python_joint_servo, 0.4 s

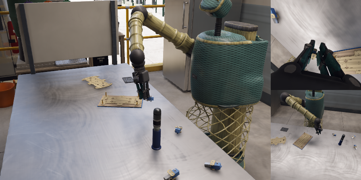R joints 125 10 60 99 -44 -61 36, 639 171 125, -13 14 -98, 51 -84 -19, 17. Torso joints 456. Base. Camera 1143 1456 750, -30 -87 -39, -94 33 -1
arm.servo_j([2.189, 0.167, 1.046, 1.721, -0.774, -1.065, 0.622])
arm.gripper.move(0.017)
torso.move(0.456)
base.move(0.000, 0.000, 0.000)

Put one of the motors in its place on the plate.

arm.servo_j([2.369, 0.422, 0.916, 2.058, -1.167, -0.641, 0.681])
arm.gripper.move(0.000)
